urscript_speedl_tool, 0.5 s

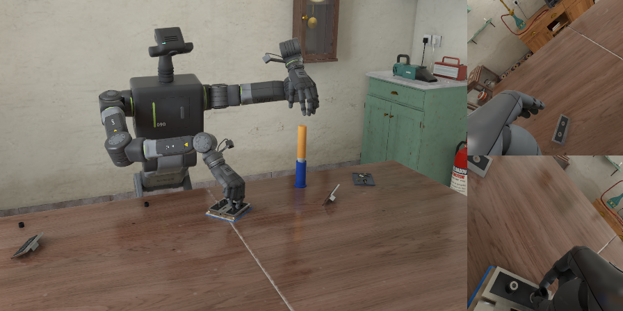R -9 627 1313, 1 100 -1, 76 -2 -65, 3, tips 15 34 124, 16 60 125, 7 45 62, -10 42 56, -22 42 51. L 222 359 1519, -1 100 0, -33 0 94, 96, tips 15 12 123, 21 -106 124, 4 -106 125, -13 -107 122, -28 -104 102. Base. Camera 671, -1 33 94, 100 2 0

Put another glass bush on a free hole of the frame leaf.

speedl(in_tool([-0.001, 0.001, 0.003, 0.01, 0.00, 0.00]), a=5) # right
rq_move(236) # right
set_thumb([-0.002, -0.023, 0.006]) # right
set_index([-0.003, 0.026, 0.006]) # right
set_middle([0.000, 0.000, 0.000]) # right
set_ring([0.000, 0.000, 0.000]) # right
set_little([0.000, 0.000, 0.000]) # right
speedl(in_tool([0.000, -0.001, 0.000, 0.00, 0.00, 0.00]), a=5) # left
rq_move(0) # left
set_thumb([0.000, 0.000, 0.000]) # left
set_index([0.000, 0.000, 0.000]) # left
set_middle([0.000, 0.000, 0.000]) # left
set_ring([0.000, 0.000, 0.000]) # left
set_little([0.000, 0.000, 0.000]) # left
set_base([0.000, 0.000, 0.000])
